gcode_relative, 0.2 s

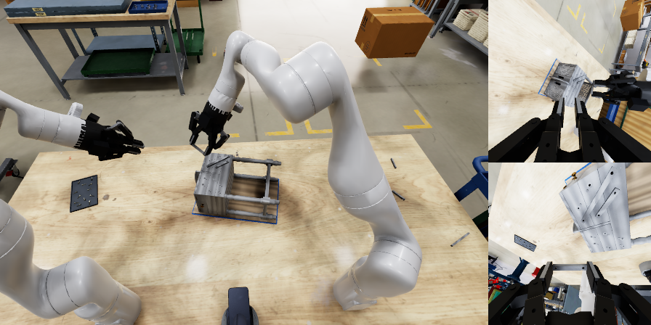R 463 94 255, -23 48 -85, -64 -73 -24, 52. L 422 280 302, 30 -64 -71, 30 -64 71, 16. Camera -84 -5 821, 63 -4 -77, -7 -100 0

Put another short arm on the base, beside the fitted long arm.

T1 G91 G1 X9.6 Y-7.6 Z-13.5 A-3.8 B-8.0 C12.5 S43.1
T2 G91 G1 X1.9 Y30.2 Z0.0
